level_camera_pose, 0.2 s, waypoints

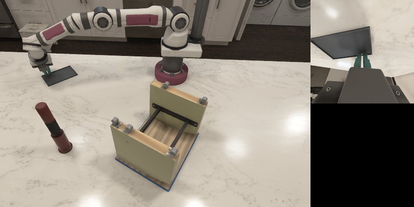R -513 587 758, -26 87 43, -91 -6 -41, 6. Camera 610, 3 72 69, 100 -4 0
R372647440474587543409494459006

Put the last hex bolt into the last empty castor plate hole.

R382644441491587548401494491000
